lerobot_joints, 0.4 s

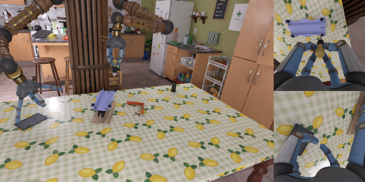R joints 85 54 -105 95 77 -72 -17, 556 -383 855, 3 43 -90, 87 44 23, 13, tips 0 -17 163, 146 0 157, 0 16 163, -146 0 157. L joints 45 69 -97 132 67 -96 104, 484 87 1075, 4 -4 -100, -95 -30 -3, 24, tips 0 27 177, 22 -1 178, 0 -17 177, -20 -1 178. Torso joints 498. Base. Camera 1577 -232 1394, -83 37 -42, 38 92 6
{"right_j1.pos": 85.1, "right_j2.pos": 54.4, "right_j3.pos": -105.3, "right_j4.pos": 94.9, "right_j5.pos": 76.9, "right_j6.pos": -72.0, "right_j7.pos": -17.3, "right_grip.pos": 7, "right_thumb_x.pos": 0.0, "right_thumb_y.pos": -16.5, "right_thumb_z.pos": 163.0, "right_index_x.pos": 146.1, "right_index_y.pos": 0.0, "right_index_z.pos": 157.5, "right_middle_x.pos": 0.0, "right_middle_y.pos": 16.1, "right_middle_z.pos": 162.9, "right_ring_x.pos": -145.7, "right_ring_y.pos": 0.1, "right_ring_z.pos": 157.3, "left_j1.pos": 45.1, "left_j2.pos": 69.3, "left_j3.pos": -97.3, "left_j4.pos": 131.9, "left_j5.pos": 67.1, "left_j6.pos": -96.0, "left_j7.pos": 103.7, "left_grip.pos": 12, "left_thumb_x.pos": 0.0, "left_thumb_y.pos": 26.8, "left_thumb_z.pos": 177.3, "left_index_x.pos": 21.9, "left_index_y.pos": -1.0, "left_index_z.pos": 177.8, "left_middle_x.pos": 0.3, "left_middle_y.pos": -16.6, "left_middle_z.pos": 177.0, "left_ring_x.pos": -19.5, "left_ring_y.pos": -1.0, "left_ring_z.pos": 177.8, "t1.pos": 498.0, "forward.pos": 0.0, "left.pos": 0.0, "turn_left.pos": 0.0}

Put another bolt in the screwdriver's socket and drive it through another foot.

{"right_j1.pos": 82.1, "right_j2.pos": 58.5, "right_j3.pos": -110.6, "right_j4.pos": 97.0, "right_j5.pos": 65.6, "right_j6.pos": -70.9, "right_j7.pos": -17.0, "right_grip.pos": 7, "right_thumb_x.pos": 0.0, "right_thumb_y.pos": -15.8, "right_thumb_z.pos": 162.9, "right_index_x.pos": 146.6, "right_index_y.pos": 0.0, "right_index_z.pos": 157.5, "right_middle_x.pos": 0.0, "right_middle_y.pos": 15.6, "right_middle_z.pos": 163.1, "right_ring_x.pos": -145.8, "right_ring_y.pos": 0.0, "right_ring_z.pos": 157.2, "left_j1.pos": 45.0, "left_j2.pos": 68.3, "left_j3.pos": -100.1, "left_j4.pos": 130.4, "left_j5.pos": 65.0, "left_j6.pos": -96.0, "left_j7.pos": 103.3, "left_grip.pos": 4, "left_thumb_x.pos": -3.0, "left_thumb_y.pos": -8.1, "left_thumb_z.pos": 153.3, "left_index_x.pos": -15.1, "left_index_y.pos": 9.2, "left_index_z.pos": 150.8, "left_middle_x.pos": -0.7, "left_middle_y.pos": 7.4, "left_middle_z.pos": 161.8, "left_ring_x.pos": 17.4, "left_ring_y.pos": 9.0, "left_ring_z.pos": 149.8, "t1.pos": 497.8, "forward.pos": 0.0, "left.pos": 0.0, "turn_left.pos": 0.0}
